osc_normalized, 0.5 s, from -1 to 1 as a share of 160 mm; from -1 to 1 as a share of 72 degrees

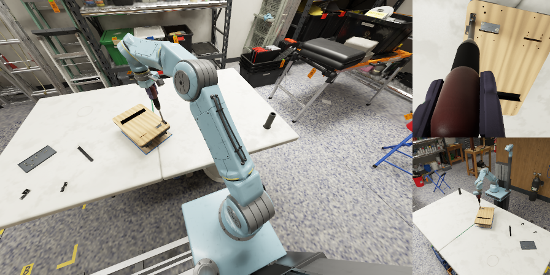R 628 214 283, -8 -3 -100, -80 60 4, 34. Base. Camera 11 158 673, 59 -21 -78, -34 -94 0

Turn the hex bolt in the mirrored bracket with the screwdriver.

[0.078, 0.043, -0.009, -0.044, 0.005, -0.667, 0.31, 0.000, 0.000, 0.000]
